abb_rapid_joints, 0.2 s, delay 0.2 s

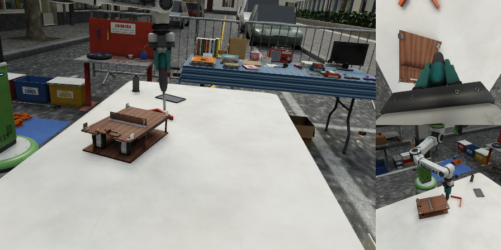R joints 66 81 -94 89 -102 82 -78, 823 -168 1038, 9 -2 -100, 97 21 8, 32. Torso joints 549. Base. Camera 1051 -1331 1266, -9 93 -36, 99 13 7
MoveAbsJ [66.0,81.5,-93.7,89.0,-101.6,81.9,-78.5], vmax, fine, tool0;
g_MoveTo 32.2;
Set_torso [548.9];
Set_base [0.0,0.0,0.0];

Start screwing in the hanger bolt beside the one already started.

MoveAbsJ [69.8,80.2,-95.4,96.0,-106.5,78.1,-74.4], vmax, fine, tool0;
g_MoveTo 0.0;
